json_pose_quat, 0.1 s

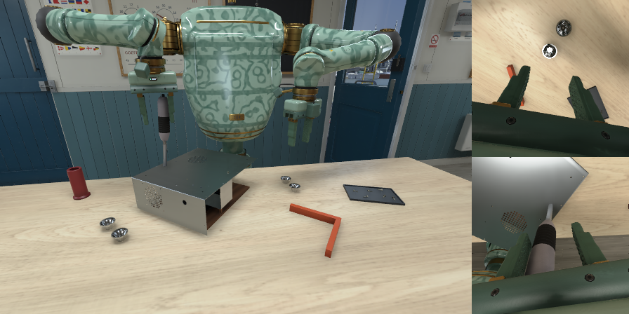R 354 -245 253, -11 -1 -99, 19 -98 -1, 57. L 369 158 176, -4 -2 -100, -47 88 0, 54. Base. Camera 981 -118 364, -93 12 -35, 14 99 -1
{"right": {"position": [0.354, -0.245, 0.253], "rotation": [0.002, 0.994, 0.094, -0.054], "gripper": 0.057}, "left": {"position": [0.369, 0.158, 0.176], "rotation": [0.021, 0.240, -0.971, 0.004], "gripper": 0.054}, "base": [0.000, 0.000, 0.000]}

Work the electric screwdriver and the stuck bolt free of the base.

{"right": {"gripper": 0.056}}
